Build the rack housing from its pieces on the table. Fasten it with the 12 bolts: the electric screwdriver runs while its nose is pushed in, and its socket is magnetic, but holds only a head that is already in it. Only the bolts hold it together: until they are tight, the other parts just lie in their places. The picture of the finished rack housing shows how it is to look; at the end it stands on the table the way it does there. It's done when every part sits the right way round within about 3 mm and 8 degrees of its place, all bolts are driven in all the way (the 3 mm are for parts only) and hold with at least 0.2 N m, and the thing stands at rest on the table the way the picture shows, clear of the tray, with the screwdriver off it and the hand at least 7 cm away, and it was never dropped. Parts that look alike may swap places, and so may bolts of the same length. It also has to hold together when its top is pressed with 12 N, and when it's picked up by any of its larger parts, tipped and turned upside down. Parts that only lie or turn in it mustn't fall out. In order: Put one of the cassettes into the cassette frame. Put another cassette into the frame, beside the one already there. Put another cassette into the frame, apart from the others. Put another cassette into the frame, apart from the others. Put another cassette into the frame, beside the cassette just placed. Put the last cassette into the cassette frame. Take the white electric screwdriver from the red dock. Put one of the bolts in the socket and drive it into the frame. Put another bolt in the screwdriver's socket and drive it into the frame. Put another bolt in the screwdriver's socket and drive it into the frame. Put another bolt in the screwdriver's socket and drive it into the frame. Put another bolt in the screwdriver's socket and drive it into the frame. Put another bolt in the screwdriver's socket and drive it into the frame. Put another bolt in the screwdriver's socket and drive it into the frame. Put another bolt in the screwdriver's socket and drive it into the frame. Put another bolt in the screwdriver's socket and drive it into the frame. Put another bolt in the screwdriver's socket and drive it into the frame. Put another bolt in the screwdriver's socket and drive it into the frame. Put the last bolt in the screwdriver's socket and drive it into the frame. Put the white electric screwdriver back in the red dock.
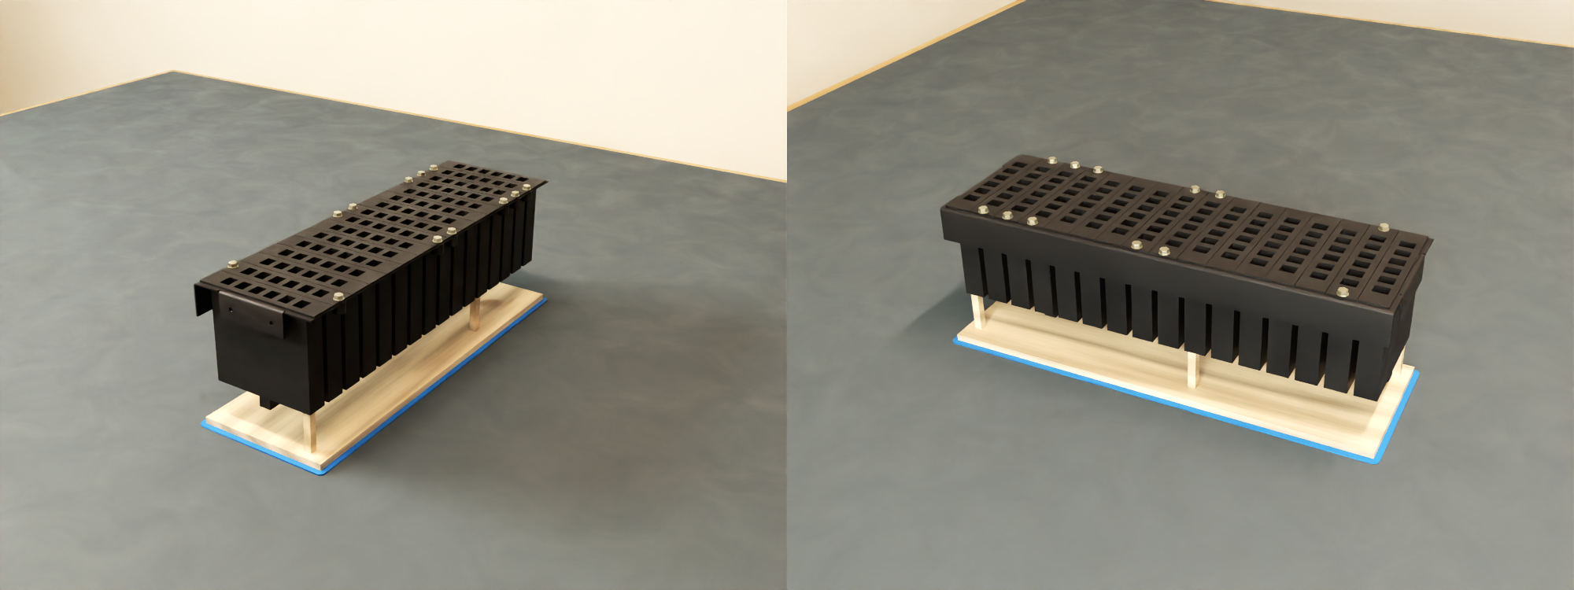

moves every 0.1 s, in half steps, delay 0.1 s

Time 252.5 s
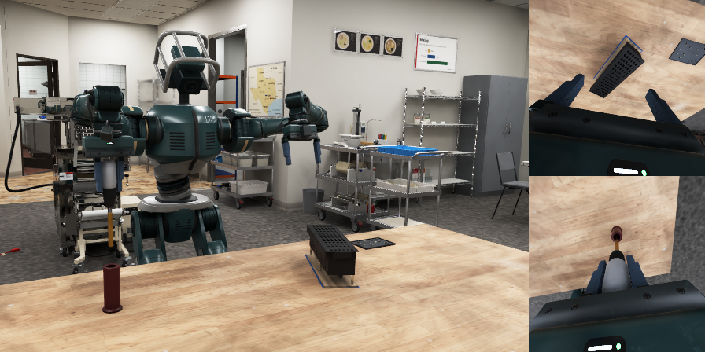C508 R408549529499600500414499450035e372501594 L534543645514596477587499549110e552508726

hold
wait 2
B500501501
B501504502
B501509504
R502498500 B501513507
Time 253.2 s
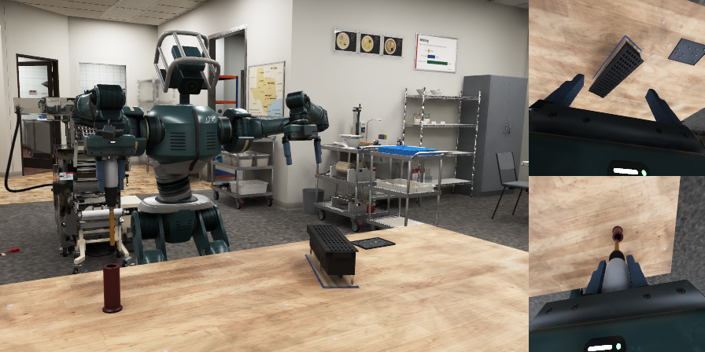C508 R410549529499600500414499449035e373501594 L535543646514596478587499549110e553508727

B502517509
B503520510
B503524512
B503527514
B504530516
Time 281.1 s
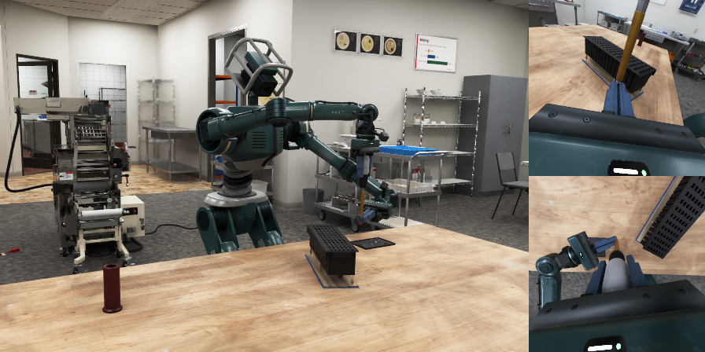C508 R587555655499600499430499429035e512500652 L587593655436521426424500565002e595563764

R498508500
R498508502
R500508502
R500510500 L500496498496500503500
R500510500 L500494498493500507500
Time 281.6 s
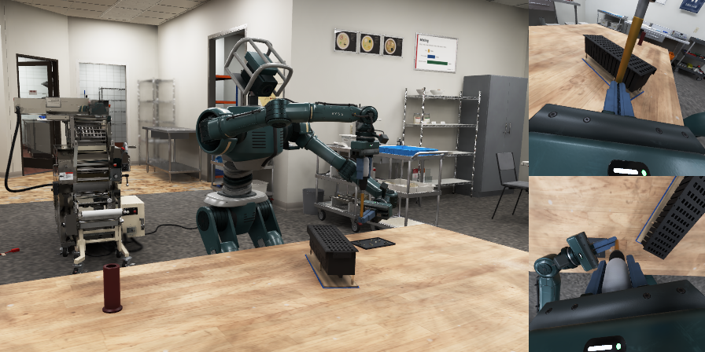C508 R587557656499600499430499429035e512501651 L587594655436521426424500565002e595563764

R500510500 L498492498489500509500
L498492498484500512500e475532493
R500510502 L498494498482500514500
L498494498484500514500
L498492498486500512500e476520485
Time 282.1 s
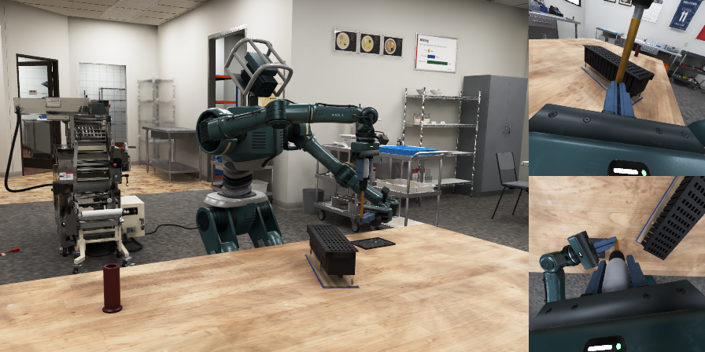C508 R587557655499600499430499429035e512502651 L587593654435506424424501565002e590569762

R498506502 L498494498489500509500
L498494498493500505500
R500506502
R500504502 L500496500
R500502502
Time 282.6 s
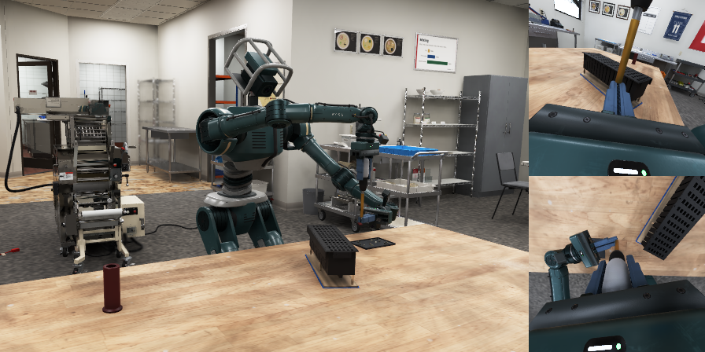C508 R587557655499600499430499429035e512501651 L587593654434499424424501566003e587572759

hold
R498502500
hold
hold
hold
hold
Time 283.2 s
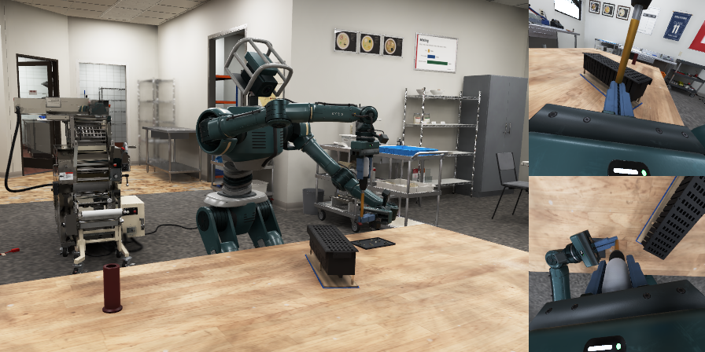C508 R587556655500600499430499429035e512501651 L587593654435499424424501565002e587572759

hold
hold
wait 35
R500502502
R500500502
R500498502
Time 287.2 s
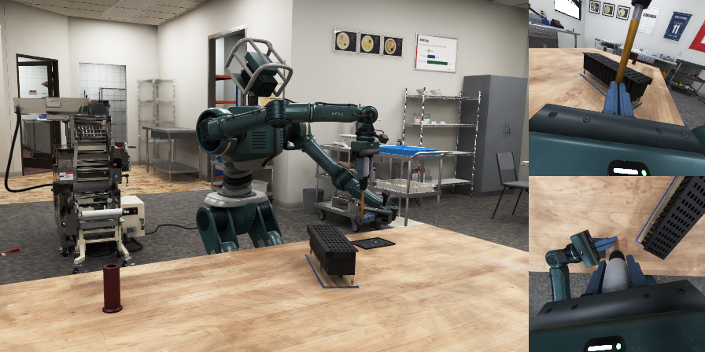C508 R587556655500600499430499429035e512501651 L587593654435499424424501565002e587572759

R500498500 L500498500500498502507
R500498500 L500500500
R500498500 L500502500500500500500
R500496500
R500490500 L498500502
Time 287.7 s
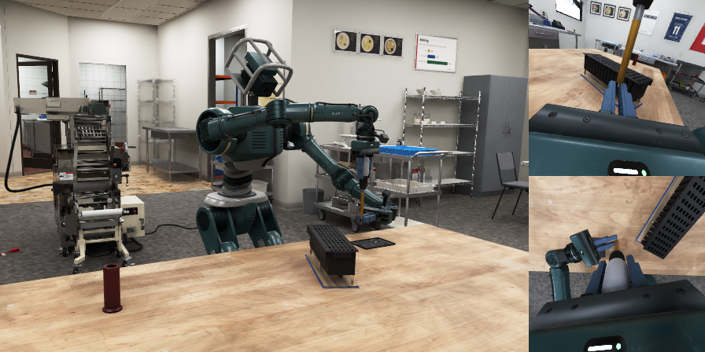C508 R587556656499600499430499429035e512501652 L587593654435498424424501565007e587572759

R497482494 L500502502
R492474485 L503504504
R481478463e480484483 L507508509504500497500
R469488440 L510514517511502491500
R462498422 L515520528521502480500
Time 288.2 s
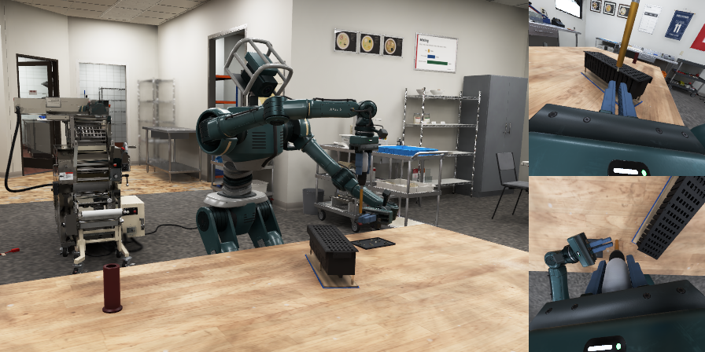C508 R584552650499600499430499429035e510499650 L588594656435501424424500565007e587572760

R459502414 L519526541532502470500
R455504411e461500461 L522530549541504463500
R455504411 L526530552546504460500
R457504412 L527532554548504456500
R457506412 L529532558550504454500
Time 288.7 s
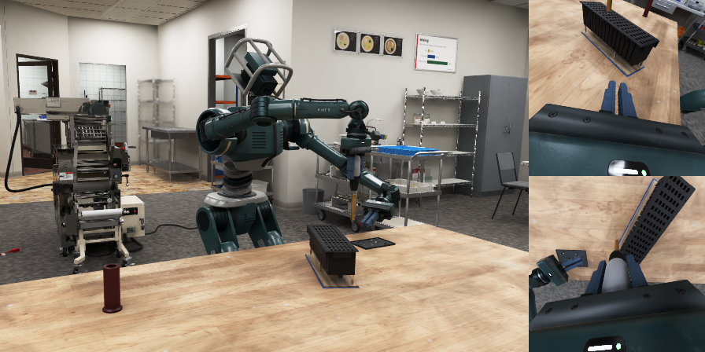C508 R573553626499600500430499429035e500499639 L594601668441547435426500567007e597562772

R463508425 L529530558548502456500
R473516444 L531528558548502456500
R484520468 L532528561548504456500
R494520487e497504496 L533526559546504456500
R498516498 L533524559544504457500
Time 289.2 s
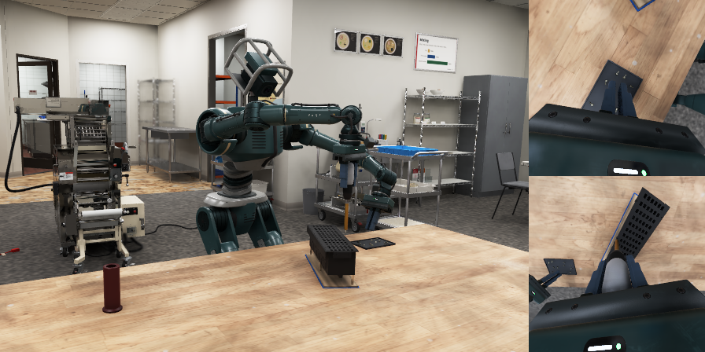C508 R566557610499600500430499429035e495504634 L602610684469590469428500570007e605547775

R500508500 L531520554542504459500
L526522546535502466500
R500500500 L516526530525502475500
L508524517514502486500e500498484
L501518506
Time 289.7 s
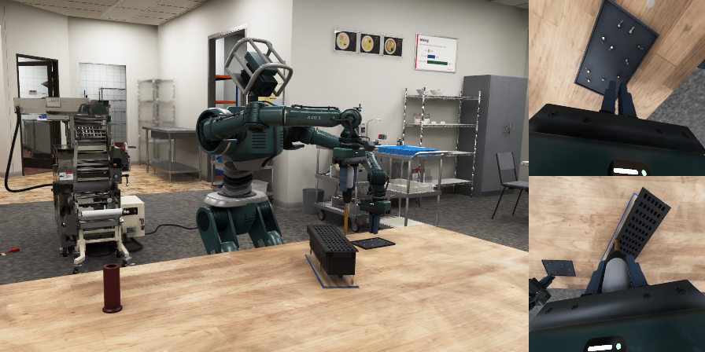C508 R566559610499600499430499429035e494504633 L609616696499600500430499571007e606542770

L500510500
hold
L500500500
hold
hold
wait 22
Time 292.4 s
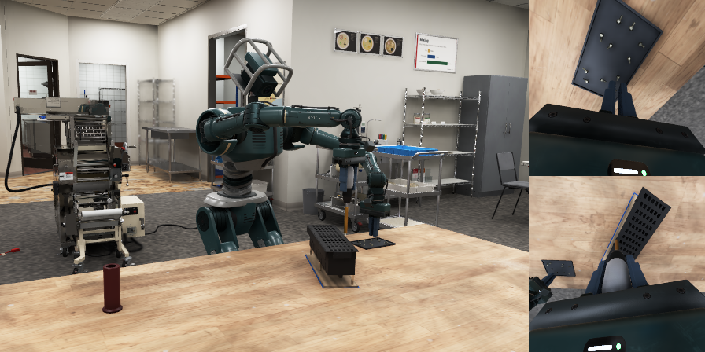C508 R566559610499600499430499429035e494504633 L609618696500600500430500571007e606542769

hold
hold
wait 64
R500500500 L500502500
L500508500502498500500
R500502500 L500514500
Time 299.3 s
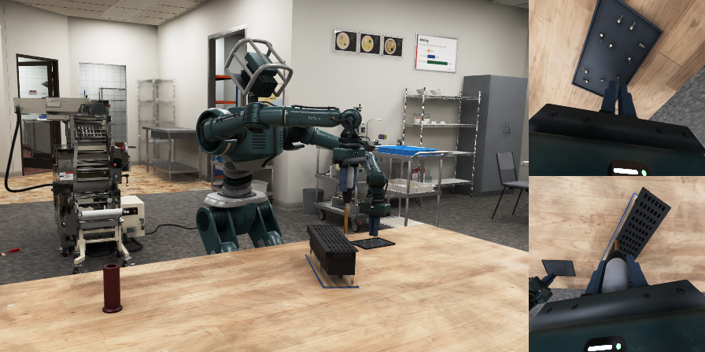C508 R566560610499600499430499429035e494504633 L609618696500600500430500571007e606542769

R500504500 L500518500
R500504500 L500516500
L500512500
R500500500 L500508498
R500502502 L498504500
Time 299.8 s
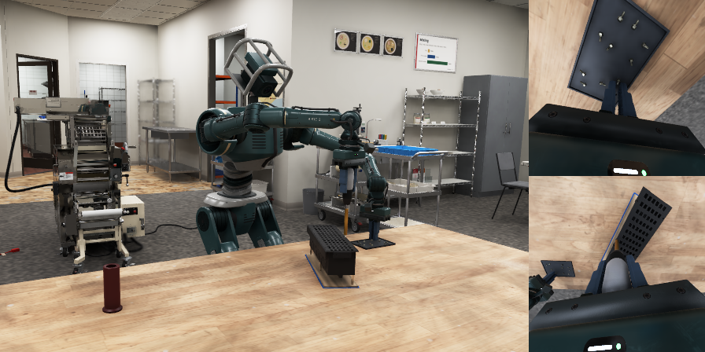C508 R566561610499600499430499429035e494505633 L609622696499600501429499571007e606544768

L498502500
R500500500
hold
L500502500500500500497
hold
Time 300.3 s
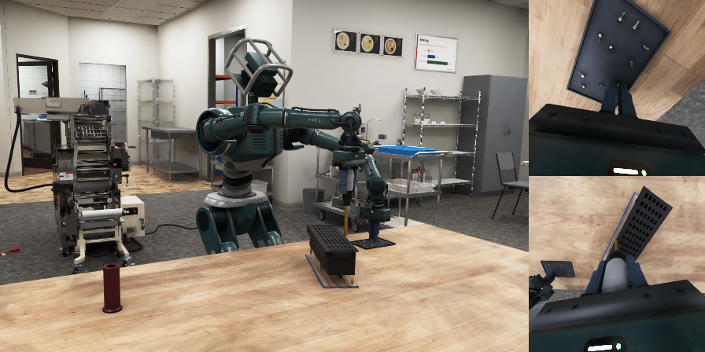C508 R566561610499600499430499429035e494505633 L609623696499600501429499571005e605544768

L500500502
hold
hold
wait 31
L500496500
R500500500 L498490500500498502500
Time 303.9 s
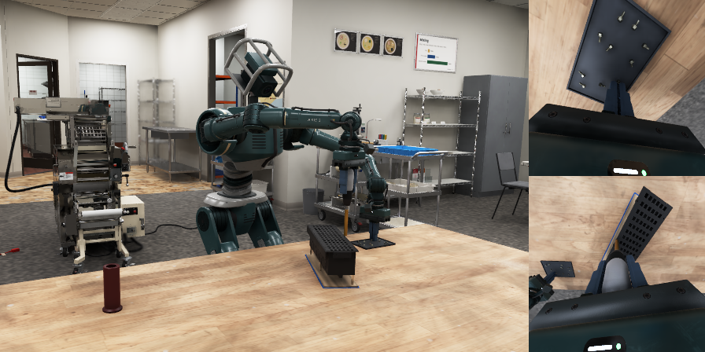C508 R566561610499600499430499429035e494505633 L609623696499600501429499571002e605544768

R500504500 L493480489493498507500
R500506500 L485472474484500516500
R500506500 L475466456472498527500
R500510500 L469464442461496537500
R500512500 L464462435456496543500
